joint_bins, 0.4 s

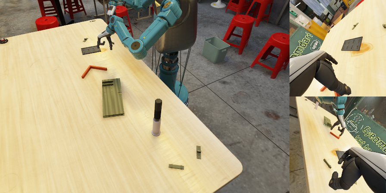R joints 39 39 -18 112 72 -87 -21, 471 -199 133, -5 6 -100, 49 87 3, 18, tips 17 24 107, 17 70 108, 6 44 74. L joints 60 35 -61 115 29 -87 45, 523 132 107, 5 13 -99, -96 28 -1, 56, tips 15 1 125, 15 -95 126, 6 -44 74. Torso joints 254. Base. Camera 336 1378 833, -6 -70 -71, -100 8 1

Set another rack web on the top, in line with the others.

128 128 128 128 128 128 128 47 128 128 128 128 128 128 128 128 128 127 120 129 122 131 132 128 149 128 128 128 128 128 128 128 128 128 128 128 128 128
